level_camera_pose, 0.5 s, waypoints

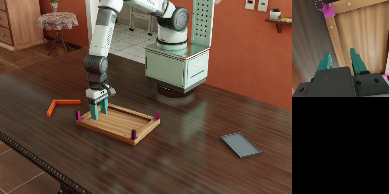R -199 736 1286, -1 100 0, 56 1 83, 50. Camera 815, 0 46 89, 100 0 0
R450684572499600500556501583050

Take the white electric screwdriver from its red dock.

R426668611499600500563500578050
